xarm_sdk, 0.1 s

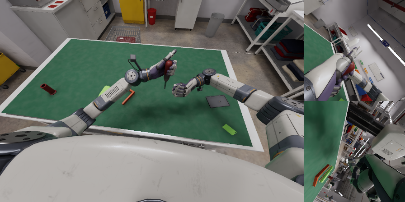R 493 -50 170, 12 97 -19, -99 12 -2, 0, tips 18 40 106, 19 53 108, 7 45 63, -10 43 56, -22 42 51. L 483 -60 337, -32 -93 20, -95 32 -1, 0, tips 64 -97 78, 21 -36 83, 5 -30 73, -11 -29 68, -29 -45 77. Base. Head 9 60. Camera 116 10 657, 49 8 -87, 15 -99 0
right.set_servo_cartesian([492.7, -50.3, 169.8, -173.1, 79.0, -90.0])
right.set_gripper_position(0)
right.move_thumb(17.7, 40.1, 105.6)
right.move_index(19.0, 52.8, 107.5)
right.move_middle(6.8, 45.2, 62.5)
right.move_ring(-9.8, 42.8, 56.4)
right.move_little(-21.7, 42.1, 51.3)
left.set_servo_cartesian([482.6, -59.6, 336.9, -1.5, -78.3, 72.5])
left.set_gripper_position(0)
left.move_thumb(64.0, -97.1, 78.3)
left.move_index(20.9, -36.3, 82.6)
left.move_middle(4.5, -30.3, 72.8)
left.move_ring(-11.2, -29.3, 68.4)
left.move_little(-28.6, -44.5, 76.6)
base.move(0.0, 0.0, 0.0)
head.move(8.6, 60.0)

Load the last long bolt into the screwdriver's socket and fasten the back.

right.set_servo_cartesian([492.4, -50.3, 169.9, -173.1, 79.0, -90.0])
right.move_thumb(18.6, 46.3, 101.6)
right.move_index(20.3, 46.4, 103.3)
right.move_middle(6.8, 45.2, 62.4)
right.move_ring(-9.9, 43.1, 56.6)
right.move_little(-21.4, 42.2, 51.4)
left.set_servo_cartesian([482.3, -59.6, 337.3, -1.6, -78.6, 72.7])
left.move_thumb(64.2, -95.9, 79.9)
left.move_index(21.5, -37.6, 74.4)
left.move_middle(4.7, -33.3, 65.8)
left.move_ring(-11.2, -31.2, 64.9)
left.move_little(-28.7, -44.3, 75.3)
base.move(0.0, 0.1, 0.0)
head.move(8.5, 60.0)
